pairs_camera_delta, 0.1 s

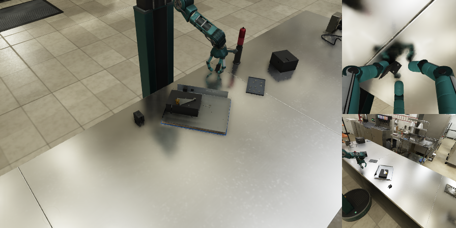R 271 -266 1588, -3 76 65, -50 55 -67, 40, tips 0 -29 152, 24 14 151, -24 14 151. Base. Camera 932, 0 -72 -69

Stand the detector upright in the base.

position x=+3 y=-6 z=+2 rotation rx=+1.5 ry=+0.7 rz=-0.7 grip=-16 thumb thumb_x=+0 thumb_y=+7 thumb_z=-2 index index_x=-9 index_y=-5 index_z=-3 middle middle_x=+8 middle_y=-5 middle_z=-3 | base forward=+0 left=+0 turn_left=+0.0
